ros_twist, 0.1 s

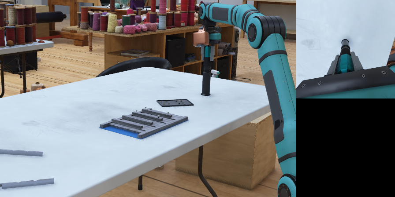R 731 -572 182, -2 0 -100, -99 -11 2, 33. Base. Camera -322 1526 572, 54 -81 -25, -83 -56 2

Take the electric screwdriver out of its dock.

twist: {linear: {x: 0.003, y: 0.000, z: 0.163}, angular: {x: 0.00, y: 0.00, z: 0.00}}
gripper: {position: 0.023}
cmd_vel: {linear: {x: 0.000, y: 0.000}, angular: {z: 0.00}}
